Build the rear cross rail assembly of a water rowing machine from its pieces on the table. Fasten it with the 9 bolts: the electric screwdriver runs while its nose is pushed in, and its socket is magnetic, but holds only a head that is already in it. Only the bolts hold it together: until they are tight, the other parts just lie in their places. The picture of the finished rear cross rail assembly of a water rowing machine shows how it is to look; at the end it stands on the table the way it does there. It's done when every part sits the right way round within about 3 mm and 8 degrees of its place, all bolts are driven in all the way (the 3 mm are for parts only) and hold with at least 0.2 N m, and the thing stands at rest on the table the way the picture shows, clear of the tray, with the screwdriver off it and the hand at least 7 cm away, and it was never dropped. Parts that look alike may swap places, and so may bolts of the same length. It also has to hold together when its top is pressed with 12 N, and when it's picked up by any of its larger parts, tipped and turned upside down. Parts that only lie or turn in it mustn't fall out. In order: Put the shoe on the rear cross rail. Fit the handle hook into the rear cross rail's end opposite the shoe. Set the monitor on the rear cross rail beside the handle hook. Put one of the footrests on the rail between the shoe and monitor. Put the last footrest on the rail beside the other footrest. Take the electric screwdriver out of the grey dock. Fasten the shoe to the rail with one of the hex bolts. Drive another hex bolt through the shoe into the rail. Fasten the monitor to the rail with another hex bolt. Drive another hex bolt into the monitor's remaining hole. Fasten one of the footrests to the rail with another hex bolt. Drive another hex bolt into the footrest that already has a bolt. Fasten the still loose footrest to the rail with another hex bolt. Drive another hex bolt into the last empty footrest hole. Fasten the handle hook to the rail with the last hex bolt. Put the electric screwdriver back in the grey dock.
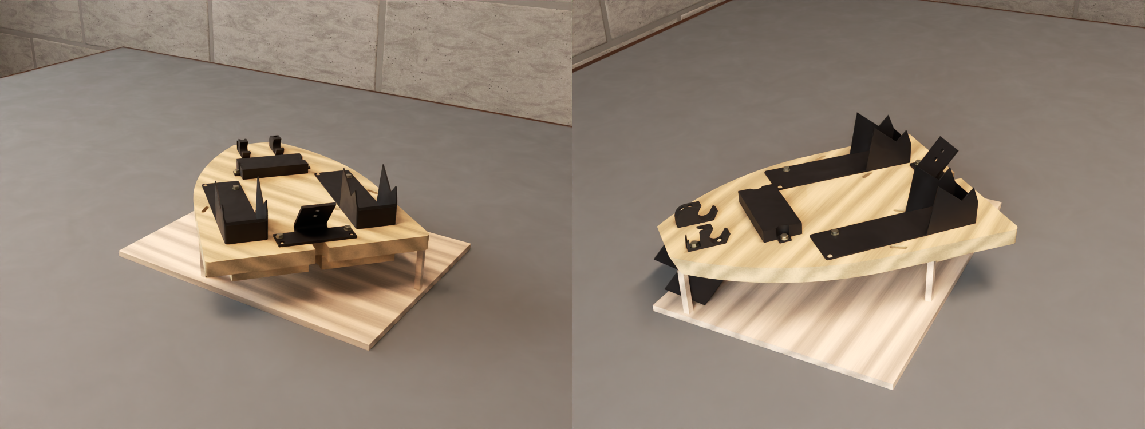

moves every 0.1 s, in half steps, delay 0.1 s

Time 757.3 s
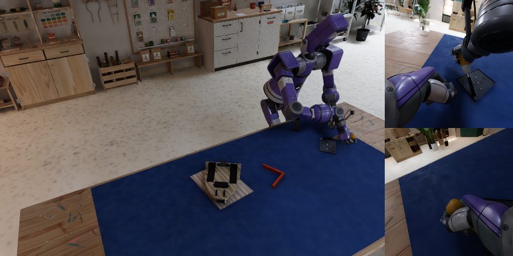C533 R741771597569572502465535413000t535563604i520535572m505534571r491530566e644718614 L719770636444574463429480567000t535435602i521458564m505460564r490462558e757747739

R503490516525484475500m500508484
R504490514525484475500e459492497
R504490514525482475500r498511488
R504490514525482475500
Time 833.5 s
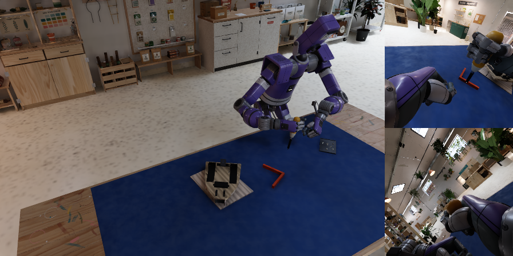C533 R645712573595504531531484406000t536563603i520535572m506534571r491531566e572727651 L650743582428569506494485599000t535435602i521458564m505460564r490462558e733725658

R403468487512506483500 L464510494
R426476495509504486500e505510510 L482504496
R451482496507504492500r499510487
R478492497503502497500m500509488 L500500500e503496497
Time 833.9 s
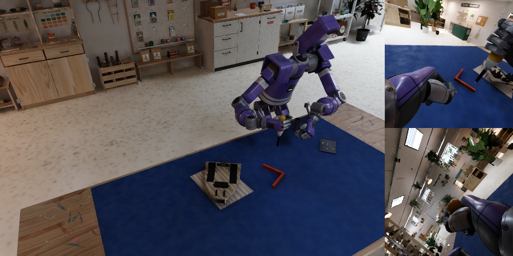C533 R626705570596490526525489404000t536563603i520535571m505534570r491530566e570727654 L642745580427569503491485598000t535435602i521458564m505460564r490462558e728723655

R492496499
hold
R502500501500500500500
hold
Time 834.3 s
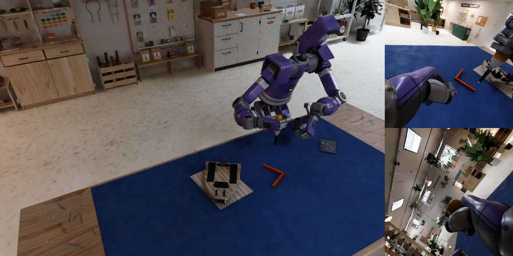C533 R623704569596488525524490403000t536563603i520535571m505534570r491531566e570727654 L642745580427569503491486599000t535435602i521458564m505460564r490462558e729723655

B500499500
Rm501509488 B499497500
B498493500
B497489500
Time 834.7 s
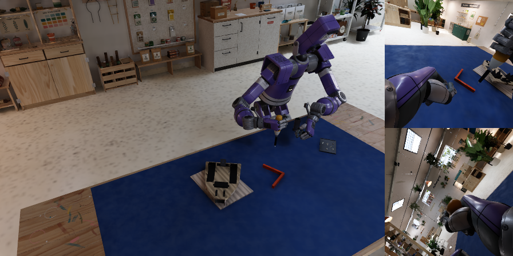C533 R623704569596487525524490403000t536563603i520535571m505534570r491531566e570727654 L641745580427569503491486598000t535435602i521458564m505460564r490462558e728723655

B497485500
B496481500
B495478500
B494474500
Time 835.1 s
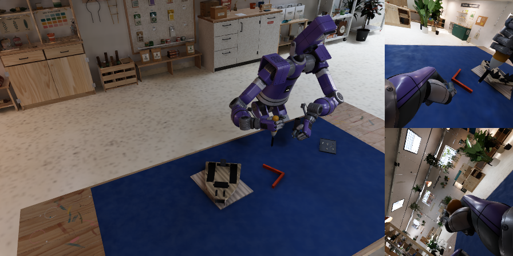C533 R617704568596487525524490403000t536563603i520535571m506534570r491531566e564727653 L636745579427569503491486598000t535435602i521458564m505460564r490462558e723723653

B493471500
B493469500
B493467500
B492465500
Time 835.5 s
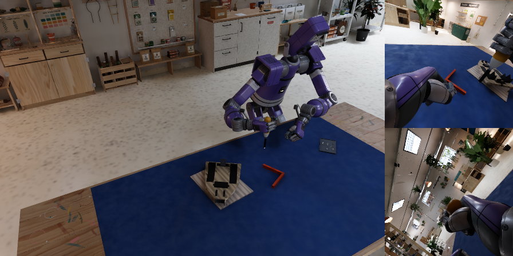C533 R605704565596487525524490403000t536563603i520535571m506534570r491531566e553727650 L624745576427569503491486598000t535435602i521458564m505460564r490462558e711723651

B491463500
B491461500
Rm500509488 B491460499
B491459499
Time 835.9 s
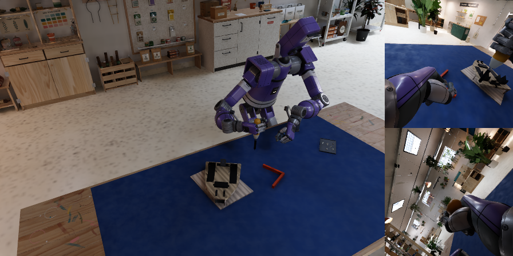C533 R590704562596487525524490403000t536563603i520535571m506534570r491531566e537727646 L609745573427569503491486599000t535435602i521458564m505460564r490462558e696723647

B491459500
B491460500
B491461500
B491461500
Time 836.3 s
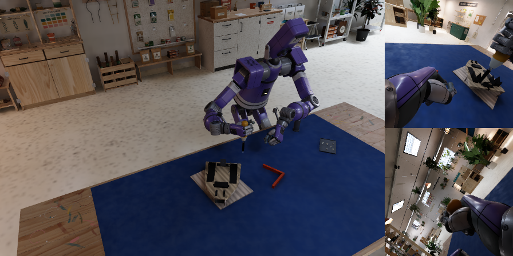C533 R573704558596487525523490403000t536563603i520535571m506534570r491531566e520727643 L592745569427569503491486599000t535435602i521458564m505460564r490462558e679723643

B491462500
B491464500
B492466500
B493469500
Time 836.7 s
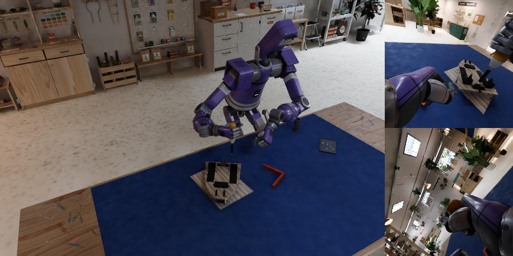C533 R557704554596487525523490403000t536563603i520535571m506534570r491531566e504727639 L575745565427569503491486599000t535435602i521458564m505460564r490462558e663723639

B494471500
B494473500
B495477500
B495480500
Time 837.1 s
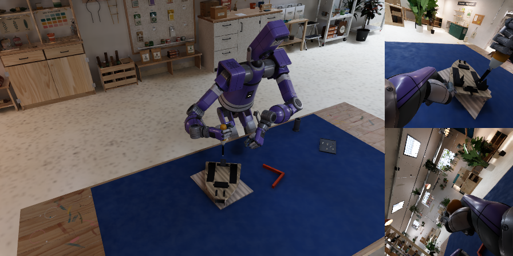C533 R544704551596487525523490403000t536563603i520535571m506534570r491531566e492727636 L563745562427569503491486599000t535435602i521458564m505460564r490462558e650723637

B496483500
B497487500
B498491500
Rm499510488 B499495500
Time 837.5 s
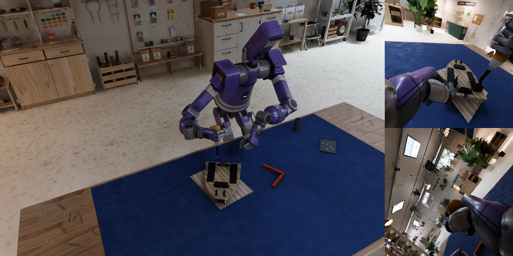C533 R537704550596487525523490403000t536563603i520535571m506534570r491531566e485727634 L556745561427569503491486599000t535435602i521458564m505460564r490462558e643723635

hold
hold
hold
hold
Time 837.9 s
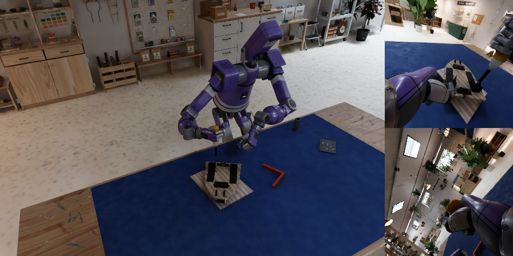C533 R536704550596487525523490403000t536563603i520535571m505534571r491531566e484727634 L555745560427569503491486599000t535435602i521458564m505460564r490462558e642723635

Rm500509488
hold
hold
Rm501510488
hold
Rr500511487
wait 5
Ri501509485
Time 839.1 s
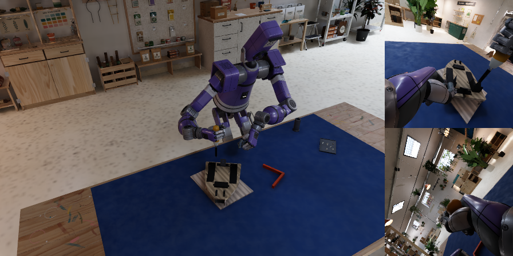C533 R536704550596487525523490403000t536563603i520535571m506534571r491531566e484727634 L555745560427569503491486599000t535435602i521458564m505460564r490462558e642723635

Rr499510487
R502500501m500509488
R510506503
R515516505501498503500
R511530504
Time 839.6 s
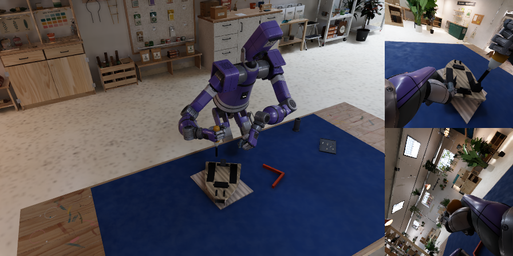C533 R537705550596487525524490403000t536563603i519535571m506534571r491531566e484728634 L555745560427569503491486599000t535435602i521458564m505460564r490462558e642723635

R506542502i502509486
R502546501
R499542502
R500530500
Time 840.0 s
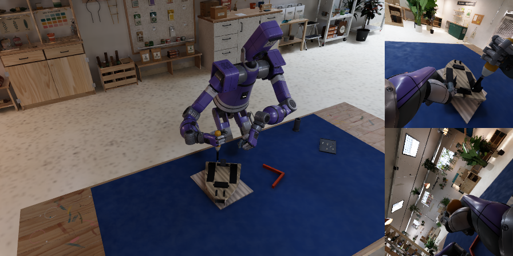C533 R538714550596487525524491403000t536563603i519535571m506534571r491531566e486731635 L555745560427569503491486599000t535435602i521458564m505460564r490462558e642723635

R502520501
R502508501
R500502500
hold
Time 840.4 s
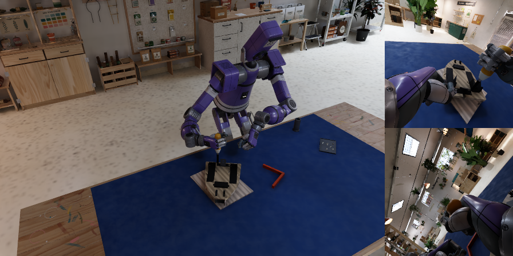C533 R538718550596487525524491403000t536563603i519535571m506534571r491531566e488732635 L555745560427569503491486599000t535435602i521458564m505460564r490462558e642723635

hold
hold
hold
hold
Rr499510487
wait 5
Rm499509488
hold
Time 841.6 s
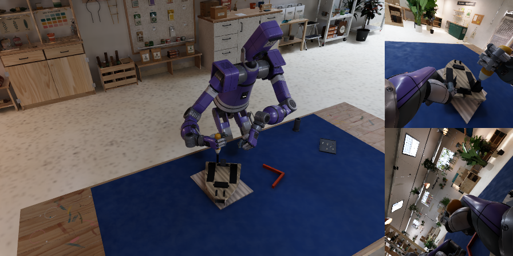C533 R538718550596488525524491403000t536563603i519535571m506534571r491531566e488732635 L555745560427569503491486599000t535435602i521458564m505460564r490462558e642723635

hold
R500500500
R500502500
R500506500m500509487
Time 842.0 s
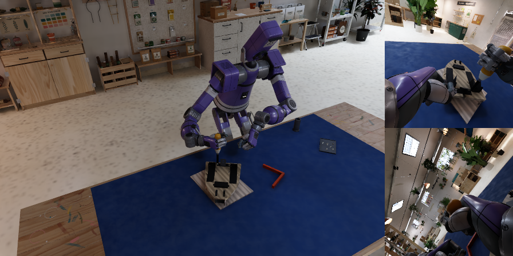C533 R538718550596488525524491403000t536563603i519535571m505534571r491531566e488732635 L555745560427569503491486599000t535435602i521458564m505460564r490462558e642723635

R500508500
R500510500
R500510500m501509488
R500510500
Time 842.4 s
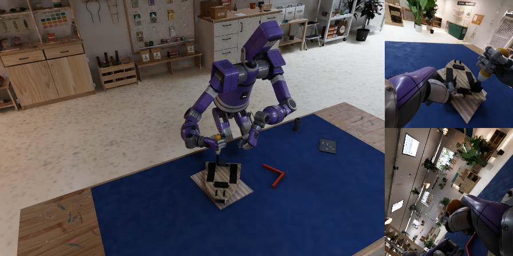C533 R538720550596488525524491403000t536563603i519535571m505534570r491531566e489733635 L555745560427569503491486599000t535435602i521458564m505460564r490462558e642723635

R500508500
R500498500
R500498500
hold
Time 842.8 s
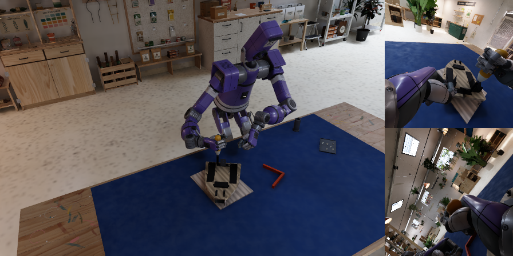C533 R538720550596488525524491403000t536563603i520535571m506534570r491531566e489733635 L555745560427569503491486599000t535435602i521458564m505460564r490462558e642723635

Ri502509486
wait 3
R499502502
R499506502
R500508500
R500510500m500509488
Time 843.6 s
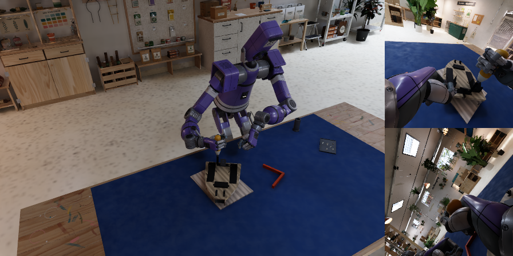C533 R538720550596488525524490404000t536563603i520535571m506534570r491531566e489733635 L555745560427569503491486599000t535435602i521458564m505460564r490462558e642723635

hold
hold
R498508499
hold
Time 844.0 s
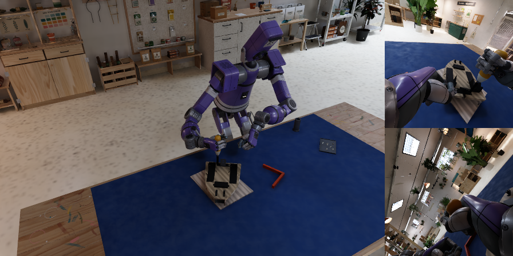C533 R538721550596488526524490404000t536563603i520535571m506534570r491531566e489733635 L555745560427569503491486599000t535435602i521458564m505460564r490462558e642723635

hold
hold
R501508498
Rm499509488
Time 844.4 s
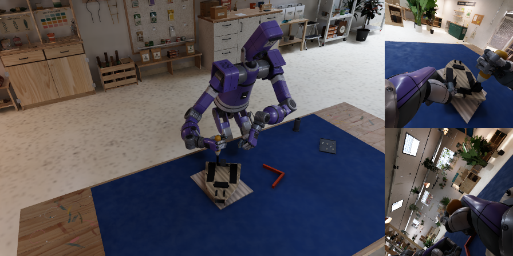C533 R538721550596488526525490404000t536563603i520535571m506534570r491531566e489733635 L555745560427569503491486599000t535435602i521458564m505460564r490462558e642723635

hold
R498508499
hold
hold
